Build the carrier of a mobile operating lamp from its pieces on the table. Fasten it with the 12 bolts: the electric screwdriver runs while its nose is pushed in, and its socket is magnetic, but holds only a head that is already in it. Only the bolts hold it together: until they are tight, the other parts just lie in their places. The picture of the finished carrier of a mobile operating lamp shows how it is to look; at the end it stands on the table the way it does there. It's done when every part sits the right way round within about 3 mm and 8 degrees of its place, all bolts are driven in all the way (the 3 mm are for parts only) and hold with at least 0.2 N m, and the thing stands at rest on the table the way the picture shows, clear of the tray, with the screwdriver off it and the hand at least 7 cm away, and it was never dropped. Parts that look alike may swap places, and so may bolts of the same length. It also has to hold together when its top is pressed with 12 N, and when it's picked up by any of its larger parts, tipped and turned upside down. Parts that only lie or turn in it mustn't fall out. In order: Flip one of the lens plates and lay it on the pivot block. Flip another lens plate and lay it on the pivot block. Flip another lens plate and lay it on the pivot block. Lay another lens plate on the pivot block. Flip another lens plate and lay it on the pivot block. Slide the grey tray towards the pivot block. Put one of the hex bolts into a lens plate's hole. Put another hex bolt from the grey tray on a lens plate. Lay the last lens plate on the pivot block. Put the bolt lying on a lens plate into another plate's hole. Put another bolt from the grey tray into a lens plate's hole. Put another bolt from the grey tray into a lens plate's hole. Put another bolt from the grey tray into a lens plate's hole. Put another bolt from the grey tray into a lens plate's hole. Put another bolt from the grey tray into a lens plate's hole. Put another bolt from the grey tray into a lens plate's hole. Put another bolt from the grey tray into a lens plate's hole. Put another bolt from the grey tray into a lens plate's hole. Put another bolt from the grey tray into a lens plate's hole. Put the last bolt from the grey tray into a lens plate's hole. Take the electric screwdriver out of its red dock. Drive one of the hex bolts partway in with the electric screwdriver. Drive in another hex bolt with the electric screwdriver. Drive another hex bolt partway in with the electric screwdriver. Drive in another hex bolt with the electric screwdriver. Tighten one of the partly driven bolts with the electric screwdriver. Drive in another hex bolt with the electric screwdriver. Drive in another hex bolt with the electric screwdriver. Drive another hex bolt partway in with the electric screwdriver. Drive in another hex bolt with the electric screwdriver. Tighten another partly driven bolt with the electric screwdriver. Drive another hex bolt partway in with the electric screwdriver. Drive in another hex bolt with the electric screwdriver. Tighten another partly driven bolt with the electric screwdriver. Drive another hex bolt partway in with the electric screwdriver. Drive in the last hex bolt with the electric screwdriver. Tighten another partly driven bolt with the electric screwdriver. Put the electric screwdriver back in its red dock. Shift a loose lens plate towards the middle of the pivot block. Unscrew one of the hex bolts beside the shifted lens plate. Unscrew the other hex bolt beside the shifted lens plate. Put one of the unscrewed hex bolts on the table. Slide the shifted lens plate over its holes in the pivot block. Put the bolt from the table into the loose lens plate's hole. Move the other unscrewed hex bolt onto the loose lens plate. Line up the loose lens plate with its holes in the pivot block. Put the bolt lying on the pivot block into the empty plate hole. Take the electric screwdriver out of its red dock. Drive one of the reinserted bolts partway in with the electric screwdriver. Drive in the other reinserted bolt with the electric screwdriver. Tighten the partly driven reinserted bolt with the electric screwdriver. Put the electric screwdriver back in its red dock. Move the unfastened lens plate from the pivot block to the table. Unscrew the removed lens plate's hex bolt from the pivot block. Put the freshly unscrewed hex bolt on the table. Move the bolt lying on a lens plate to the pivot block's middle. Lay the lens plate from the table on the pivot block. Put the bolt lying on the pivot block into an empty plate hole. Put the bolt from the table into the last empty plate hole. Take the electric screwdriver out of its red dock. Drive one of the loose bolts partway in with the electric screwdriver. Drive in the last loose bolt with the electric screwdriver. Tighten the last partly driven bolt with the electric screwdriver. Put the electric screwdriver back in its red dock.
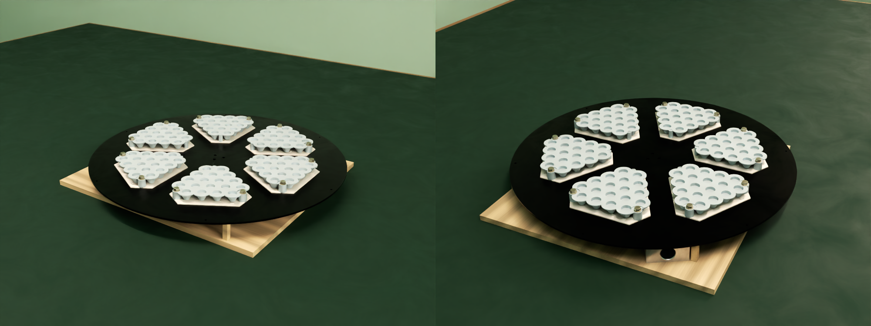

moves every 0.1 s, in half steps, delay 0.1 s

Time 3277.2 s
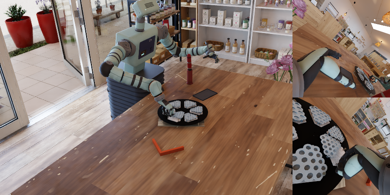C529 R516744628498600502581503441000t514532591i516546592m505537554e432669647 L607717768439503421421490561081t513510603i518412605m504410606e552729853

R497498503501450499500t501504498
R499498501500450500500
R497498500500450500500
R496498501500450500500
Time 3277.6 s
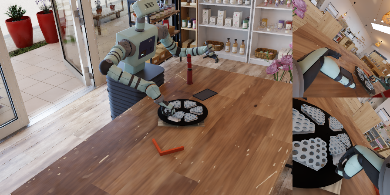C529 R516744628498600502597503475000t514532591i516546592m505537554e432667647 L608717768439503421421490561081t513510603i518412605m504410606e552729854

R497498503500450500500
R499498501500450500500
R499498501500450500500
R497498503499450499500i501496498
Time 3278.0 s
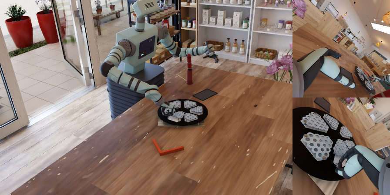C529 R516744627497600500599503513000t515532591i516545592m505537554e433671646 L608717768439503421421490561081t513510603i518412605m504410606e552729854

R499498504499450499500
R499498504500450500500
R497498503500450500500
R499498501500450500500
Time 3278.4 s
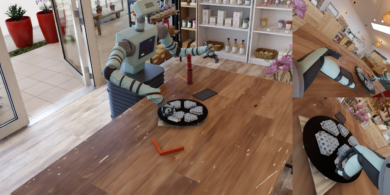C529 R515744627498600499587502549000t514532590i516546592m505537554e438677646 L607717768439503421421490561081t513510603i518412605m504410606e552729854

R499498501500452500500
R499498501499462501500
R499498501499474501500
hold
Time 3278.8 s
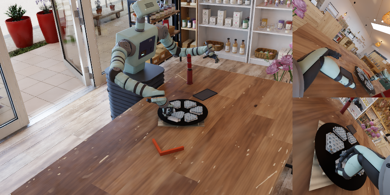C529 R515744627498600498569502572000t514532591i516546592m505537554e444680646 L608717768439503421421490561081t513510603i518412605m504410606e552729854

R499498501500498500500
hold
hold
hold
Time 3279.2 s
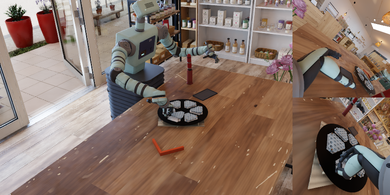C529 R515744627498600498568502573000t514532591i516546592m505537554e445681646 L607717768439503421421490561081t513510603i518412605m504410606e552729854

Rt501503499i500497499
Rt500501500i500499500
Rt500499500i500501500
Rt500498500i500502500
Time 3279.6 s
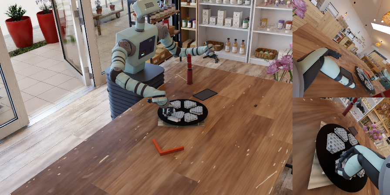C529 R515744627498600498568502573000t514532591i516546592m505537554e445681646 L607717768439503421421490561081t513510603i518412605m504410606e552729854

Rt500497500i500503500
R499496501t500496500i500505500m500500501
Rt500495500i499507500m500499504
Rm500500505
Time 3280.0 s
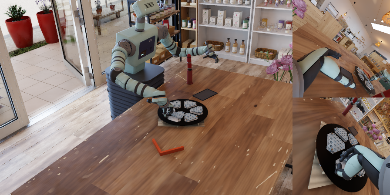C529 R515744627498600499568502573004t514528591i516551592m505537555e444681646 L607717768439503421421490561081t513510603i518412605m504410606e552729854

Rm500500505
Rm500500505
hold
hold
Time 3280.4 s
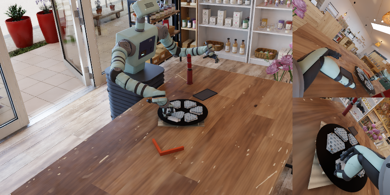C529 R515744627498600498568502573008t514525591i515554592m505537562e444681646 L607717768439503421421490561081t513510603i518412605m504410606e552729854

hold
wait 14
R499496501500512500500e497492500
R499496501500530500500
R497496500500550500500
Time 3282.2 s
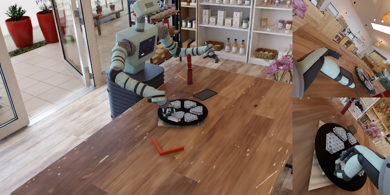C529 R515744627498600499576502565008t514525591i515554592m505537562e442679646 L608717768439503421421490561081t513510603i518412605m504410606e551729853

R497498500500566500500
R499496499500574500500
R500498500500576500500
R499496501499576499500e482456501
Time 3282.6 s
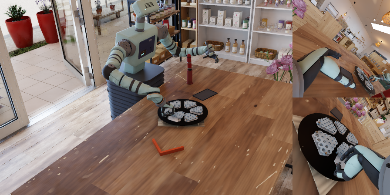C529 R516744627497600500599503516008t514525591i515554592m505537562e434673646 L607717768439503421421490561081t513510603i518412605m504410606e551729853

R497496500499576499500
R497496503500576500500
R499496504500576500500
R499496501499576499500
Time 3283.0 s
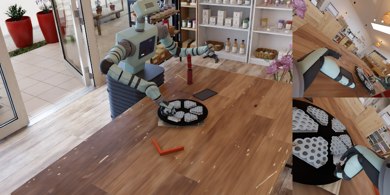C529 R516744628497600502591504460008t514525591i515554592m505537562e432666647 L608717768439503421421490561081t513510603i518412605m504410606e552729854

R499494499499578499500
R500496497499578499500
R501496499497576500500
R500496500499564501500
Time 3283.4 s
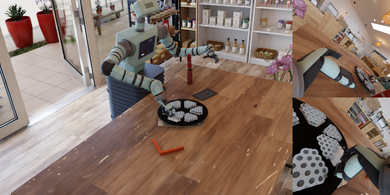C529 R517744628500600503554503416008t514525591i515554592m505537562e436669646 L607717768439503421421490561081t513510603i518412605m504410606e552729854

R499496501499546501500
R497496503499526501500
R496496501499510501500
hold
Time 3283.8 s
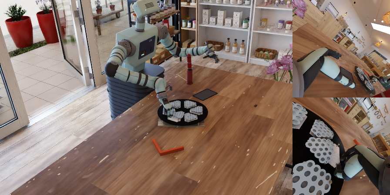C529 R517744628500600502533502406008t514525591i515554592m505537562e439670645 L608717768439503421421490561081t513510603i518412605m504410606e552729854

hold
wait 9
Rt500505500i500494500
R499498501
hold
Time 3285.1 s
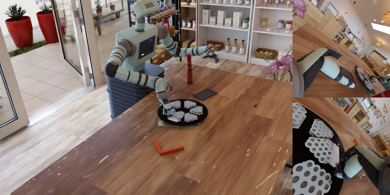C529 R517744628500600502533502406005t514527591i515552592m505537562e439671645 L608717768439503421421490561081t513510603i518412605m504410606e552729854

Ri501494499
Rt500502499i501494499
Ri501494499
Rt500503500i500500499
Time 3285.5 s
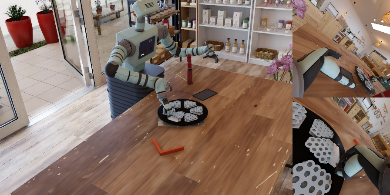C529 R517744628500600502533502406000t515531590i516545592m505537562e439671645 L608717768439503421421490561081t513510603i518412605m504410606e552729854

Rt500503500i500502500
Rt500504500
Rt500504500
Rt500500499i500499500
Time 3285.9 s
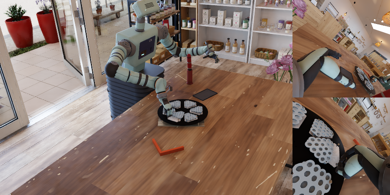C529 R517744628500600502533502406000t515534590i516546591m505537562e439671645 L608717768439503421421490561081t513510603i518412605m504410606e552729854

Rt500502498i500496498m500500498
Rt501502498i501495498m500500497
hold
R499498501m500500497
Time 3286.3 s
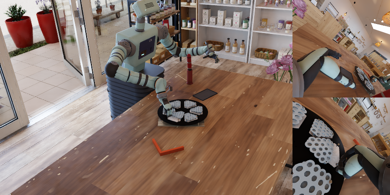C529 R517744628500600502533502406000t515535589i516544591m505537560e439671645 L608717768439503421421490561081t513510603i518412605m504410606e552729854

hold
R499500501m500500497
hold
R499498501500494500500m500500497
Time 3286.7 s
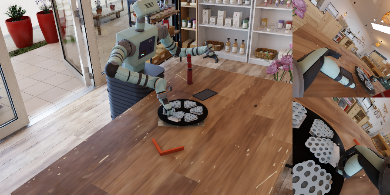C529 R517744628500600502533502406000t515535589i517544591m505537556e439671645 L607717768439503421421490561081t513510603i518412605m504410606e552729854

R499498501500484500500
R499498501500470500500m500501498
R497498500501456499500
R499498499501450499500
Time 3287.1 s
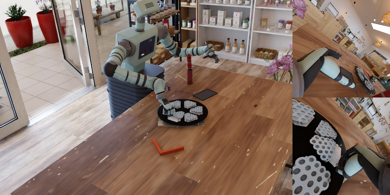C529 R517744628499600502553503416000t515535589i517544591m505537554e436670646 L608717768439503421421490561081t513510603i518412605m504410606e552729854

R499498499500448500500
R499498501500446500500
R499498501501446499500e493484501
R499498501501446499500
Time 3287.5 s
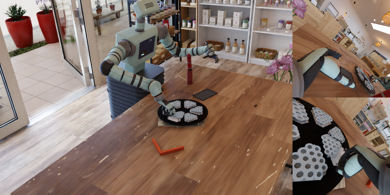C529 R516744628498600502583503444000t515535589i517544591m505538554e432667647 L607717768439503421421490561081t513510603i518412605m504410606e552729854

R497498500500446500500
R497498500500448500500
R499498499501448499500
R499498499500446500500i500498499
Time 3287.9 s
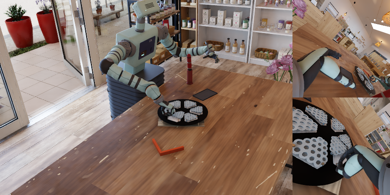C529 R516744628498600501598503481000t515535589i517544591m505538554e432666647 L608717768439503421421490561081t513510603i518412605m504410606e552729854

R499498501500446500500
R499500501500446500500
R500500503500446500500
R499498501501446499500
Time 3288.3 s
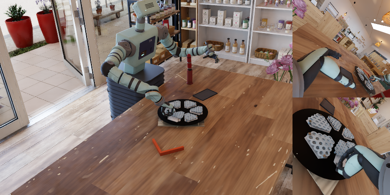C529 R515744627497600500598503522000t515535589i517543590m505538554e435671646 L607717768439503421421490561081t513510603i518412605m504410606e552729854

R497498503501446499500
R497500503500446500500
R499498501499446501500
R500498500499454501500
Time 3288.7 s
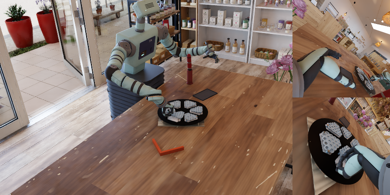C529 R515744627498600499580502559000t515535589i517544590m505538554e441677645 L607717768439503421421490561081t513510603i518412605m504410606e552729854

R499498501500464500500e537510500
R497498503500476500500
hold
hold
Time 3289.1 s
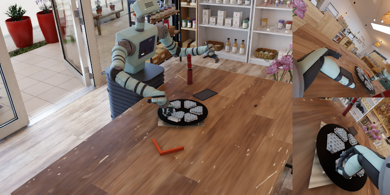C529 R515744627499600499568502573000t515535589i516544591m505538554e445678646 L607717768439503421421490561081t513510603i518412605m504410606e551729853

hold
hold
hold
Rt500501499i500499499m500500501
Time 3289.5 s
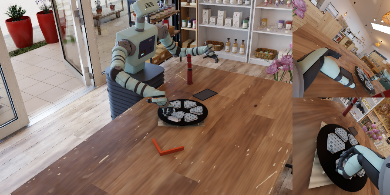C529 R515744627498600499568502573000t515535589i516544590m505538554e445678646 L607717768439503421421490561081t513510603i518412605m504410606e551729853

Rt500497500i499503500m500499504
Rt500492501i499508501m500500505
Rt500491501i499510501m500499504
Ri499509501m500500502
Rm500499504
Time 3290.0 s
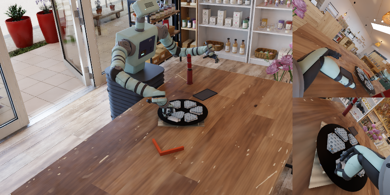C529 R515744627498600499568502573006t515527590i515553591m505537559e445678646 L607717768439503421421490561081t513510603i518412605m504410606e551729853

Ri499501500
Rm500500503
hold
hold
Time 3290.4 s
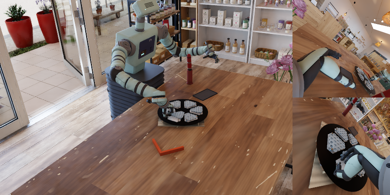C529 R515744627498600499568502573008t515525590i515554591m505536562e445678646 L607717768439503421421490561081t513510603i518412605m504410606e551729853

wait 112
R499498501500514500500
R499496501500532500500
R499496501500552500500
R497496500500568500500
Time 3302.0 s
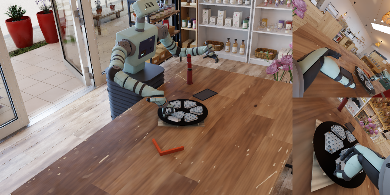C529 R515744627497600499583503555008t515525590i515554591m505536562e440676646 L608717768439503421421490561081t513510603i518412605m504410606e551729853

R497496500500576500500
R497498500500580500500
R500498500499578499500e486456503
R501496501499574499500
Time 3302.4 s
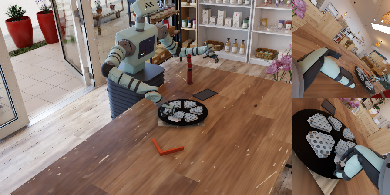C529 R515744627497600500600503499008t515525590i515554591m505536562e433668646 L607717768439503421421490561081t513510603i518412605m504410606e551728853

R500496506500572500500
R500498506500570500500
R500496503499572499500
R500496500499578499500
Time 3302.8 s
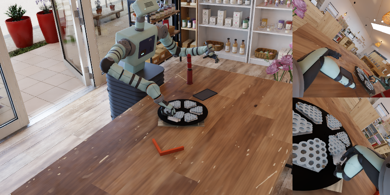C529 R516744628498600503585503447008t515525590i515554591m505536562e433665647 L608717768439503421421490561081t513510603i518412605m504410606e551728853

R499496499499580499500
R499496499497580500500
R500496500499574501500
R500496500499558501500
